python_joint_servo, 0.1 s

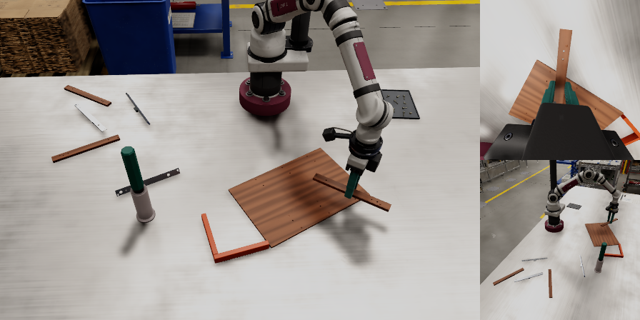R joints -21 50 79 -16 59 -51, 451 177 825, 0 0 -100, 83 -55 0, 19. Camera 1082 -115 1591, -70 2 -72, 3 100 0
arm.servo_j([-0.372, 0.866, 1.385, -0.273, 1.037, -0.892])
arm.gripper.move(0.019)

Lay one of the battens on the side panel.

arm.servo_j([-0.270, 0.833, 1.453, -0.275, 1.005, -0.846])
arm.gripper.move(0.000)
